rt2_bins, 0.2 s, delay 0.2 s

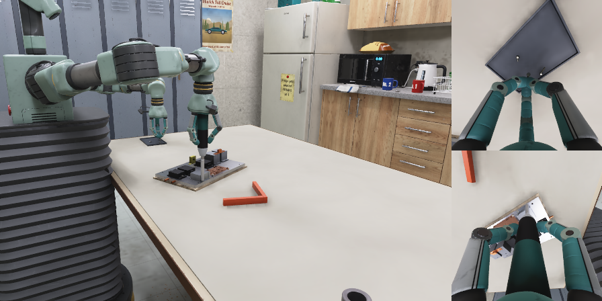R 451 -380 160, 0 6 -100, -80 61 4, 26, tips 0 -22 145, 23 12 146, -10 9 144. L 515 243 38, 0 0 -100, 21 98 0, 0, tips 0 4 146, 4 -2 146, -6 -4 146. Base. Camera -10 -1335 421, 48 83 -27, 87 -50 1

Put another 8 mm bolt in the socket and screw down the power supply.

0 128 128 126 128 128 128 235 128 128 128 128 128 128 127 128 129 128 128 128 128 128 128 208 128 128 128 128 128 128 128 128 128 128 128 128
